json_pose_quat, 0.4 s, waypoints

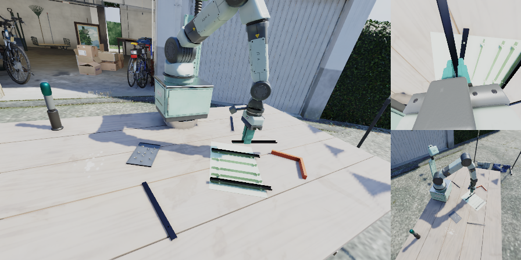R 386 148 79, 0 1 -100, 96 -28 0, 13. Camera 861 -373 451, -77 43 -47, 43 90 11
{"arm": {"position": [0.386, 0.148, 0.079], "rotation": [0.002, -0.799, -0.602, -0.002], "gripper": 0.013}}

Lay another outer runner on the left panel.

{"arm": {"position": [0.463, 0.033, 0.066], "rotation": [0.001, -0.845, -0.535, -0.005], "gripper": 0.010}}
